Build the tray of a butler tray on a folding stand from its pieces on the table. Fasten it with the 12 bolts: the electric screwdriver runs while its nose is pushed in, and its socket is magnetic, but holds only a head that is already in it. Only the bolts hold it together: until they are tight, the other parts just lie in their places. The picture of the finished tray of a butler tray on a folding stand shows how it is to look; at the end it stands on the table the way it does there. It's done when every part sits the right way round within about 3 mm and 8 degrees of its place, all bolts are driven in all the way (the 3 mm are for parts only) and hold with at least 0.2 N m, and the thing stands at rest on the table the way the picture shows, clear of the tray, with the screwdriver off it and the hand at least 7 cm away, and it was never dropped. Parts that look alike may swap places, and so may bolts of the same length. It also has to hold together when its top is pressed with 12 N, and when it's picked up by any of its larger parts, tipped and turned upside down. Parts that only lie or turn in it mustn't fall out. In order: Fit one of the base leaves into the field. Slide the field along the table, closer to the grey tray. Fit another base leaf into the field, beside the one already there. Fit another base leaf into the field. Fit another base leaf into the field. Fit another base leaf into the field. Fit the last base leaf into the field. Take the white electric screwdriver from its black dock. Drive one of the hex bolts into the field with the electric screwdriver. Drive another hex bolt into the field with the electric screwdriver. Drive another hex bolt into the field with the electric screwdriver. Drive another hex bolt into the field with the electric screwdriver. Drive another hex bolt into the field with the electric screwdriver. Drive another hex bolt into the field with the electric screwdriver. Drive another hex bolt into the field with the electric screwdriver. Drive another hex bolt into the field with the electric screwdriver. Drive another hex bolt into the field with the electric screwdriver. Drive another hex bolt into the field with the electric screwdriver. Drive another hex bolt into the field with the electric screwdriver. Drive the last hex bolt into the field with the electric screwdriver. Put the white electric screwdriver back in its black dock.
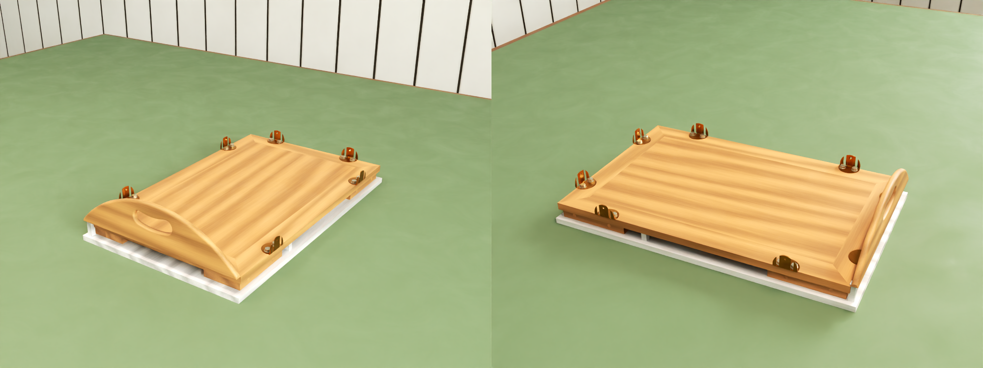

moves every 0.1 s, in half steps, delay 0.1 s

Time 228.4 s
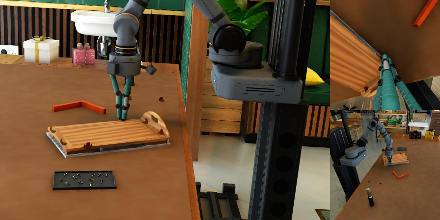C516 R472623652500600500455500589004e507502656

R503502494
R504502493
R504502493
R503502494
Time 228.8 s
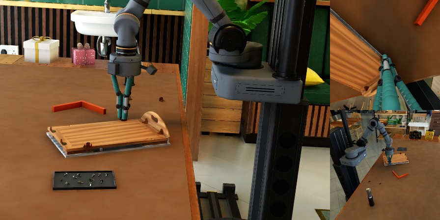C516 R473623651500600500455500589004e508501655

R500504494
hold
R500504497
R503504497
R506502497
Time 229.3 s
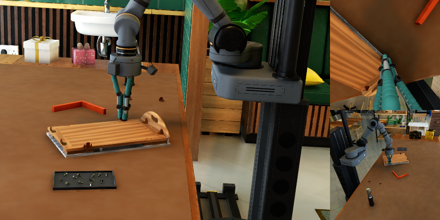C516 R473623650500600500455500589004e508502655

R507502496
hold
R504504496
R503504494
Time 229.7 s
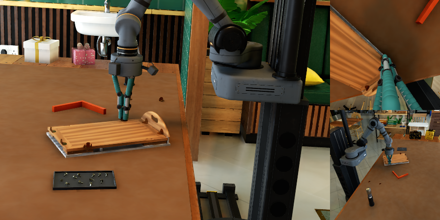C516 R474623650499600500455500589004e508501654

hold
hold
hold
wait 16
R501502499500500497506
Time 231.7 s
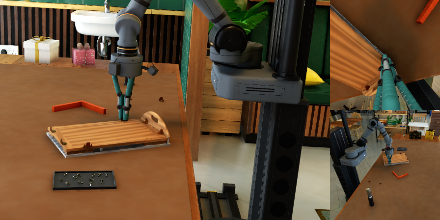C516 R474623650499600500455500589004e508501654

hold
R501502499500500500500
hold
hold
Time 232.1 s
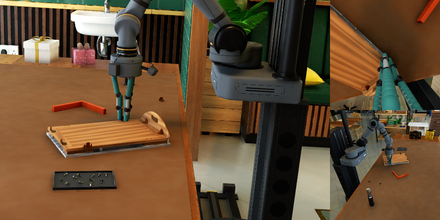C516 R474623649500600500455500589012e508502654

R500496500
R500490500500500500512
R499480501
R496470504
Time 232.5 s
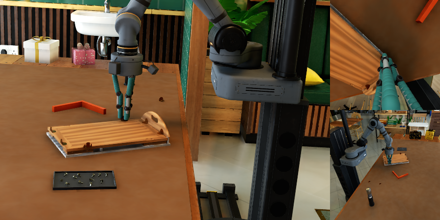C516 R474622649500600500455500589014e509501654

R490464504
R487464504
R489472502
R491480503
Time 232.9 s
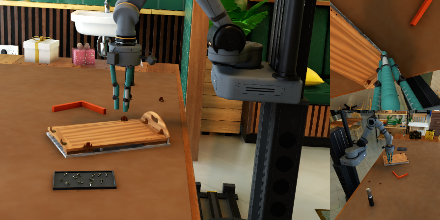C516 R472614650500600500455500589024e512498655

R497490503
R499496501
hold
hold
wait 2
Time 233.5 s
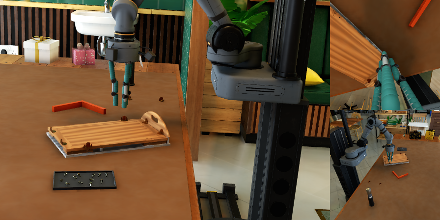C516 R471612651500600500455500589024e513497656

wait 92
R501500504
R505502514500504500500
R512502533500508500500
R517502550500512500500
R523502569500516500500e515494533
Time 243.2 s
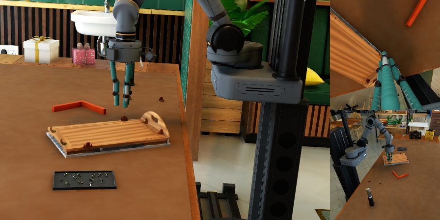C516 R472612654500600500458500591024e513496658

R530500584500518500500
R535498593500520500500
R535498596501522499500
R535500596501522499500
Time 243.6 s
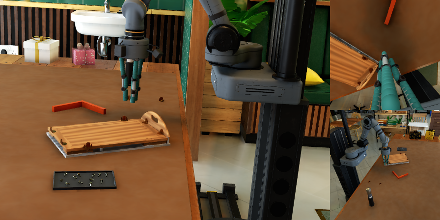C516 R479612671499600500470500595024e517494667

R533500596501522499500
R533500596501522499500
R530502593501522499500
R533506590501522499500
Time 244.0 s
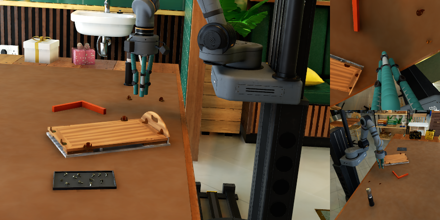C516 R486612692499600499486500599024e519492677

R534510592501522499500
R537514592501522499500
R534514589501522499500
R531512586503522497500
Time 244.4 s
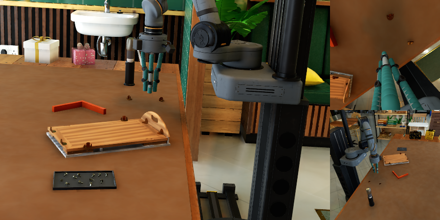C516 R493614712499600499503501600024e519492690

R531512586503522497500
R531512583501520499500e503514555
R527510576500516500500
R521506560501512499500
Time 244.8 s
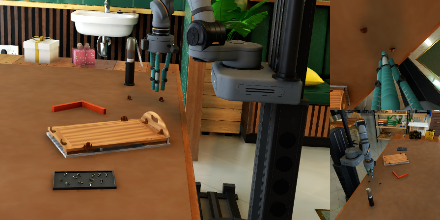C516 R500617730500600499519500598024e519494703

R513502540501510499500
R506500521
R503500509503502500500
hold
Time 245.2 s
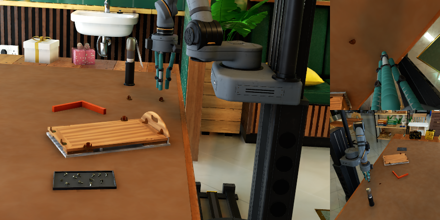C516 R504618740500600499526501596024e519496710

hold
hold
hold
hold
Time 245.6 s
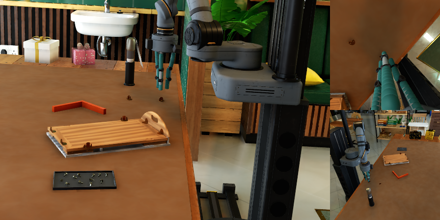C516 R504618740500600500526500596024e519496710

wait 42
R503500497
R506502492
R509508483
R514516474500502500500
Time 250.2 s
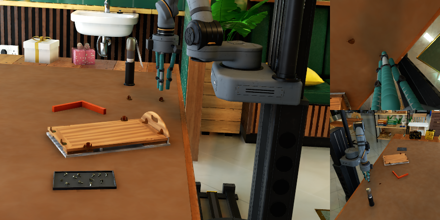C516 R504618739500600500526500596024e519496709

R515522466
R514526468500502500500e503510492
R512524475
R508520485
